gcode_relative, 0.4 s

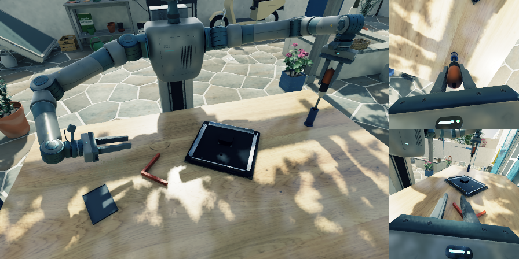R 531 -313 143, -24 93 -28, 97 25 0, 40. L 498 636 252, 0 0 -100, -87 -50 0, 36. Base. Camera 1224 -180 743, -74 17 -64, 25 97 -3

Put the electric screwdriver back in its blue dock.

T2 G91 G1 X0.5 Y-0.1 Z-54.8 A0.0 B0.0 C0.0 S0.0
